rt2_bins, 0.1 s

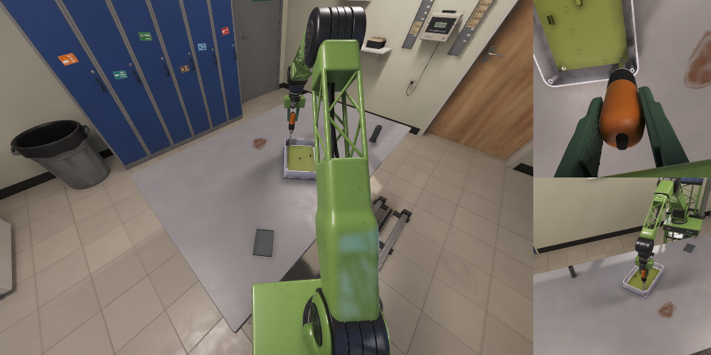R 996 -30 204, 0 0 -100, 3 100 0, 36. Base. Head -4 46. Camera 20 189 745, 69 -5 -72, -7 -100 0

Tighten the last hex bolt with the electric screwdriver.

0 128 128 129 128 128 128 255 128 128 128 128 128
